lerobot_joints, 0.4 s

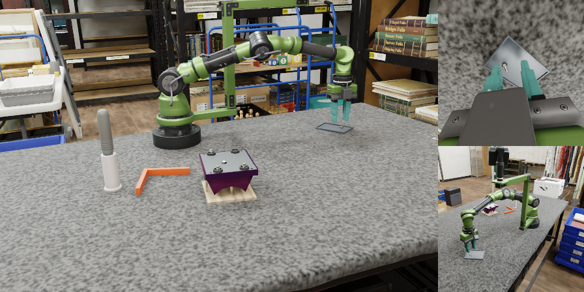R joints -65 66 32 45 -57 90 69, 138 575 47, 0 -1 -100, -14 -99 1, 34. Camera 1345 -289 467, -89 29 -34, 33 94 -4
{"j1.pos": -65.1, "j2.pos": 65.9, "j3.pos": 31.8, "j4.pos": 44.7, "j5.pos": -56.8, "j6.pos": 90.3, "j7.pos": 68.9, "grip.pos": 36}

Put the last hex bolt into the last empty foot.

{"j1.pos": -64.1, "j2.pos": 71.1, "j3.pos": 43.3, "j4.pos": 38.3, "j5.pos": -70.2, "j6.pos": 95.8, "j7.pos": 69.9, "grip.pos": 36}
